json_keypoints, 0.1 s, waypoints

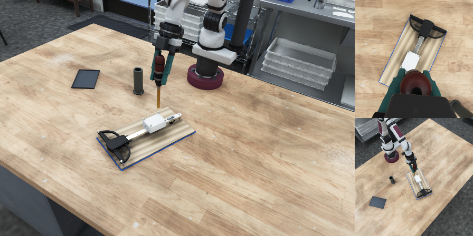R 402 -11 972, 35 -1 -94, -4 -100 -1, 32. Camera 1030 378 1448, -68 -33 -66, -50 86 8
{"arm": {"points": [359.5, -9.8, 1084.4, 402.8, 15.6, 972.2, 400.9, -36.7, 971.9]}}

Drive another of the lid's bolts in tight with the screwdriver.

{"arm": {"points": [359.4, -10.3, 1081.1, 402.7, 9.9, 969.0, 401.3, -32.4, 968.8]}}
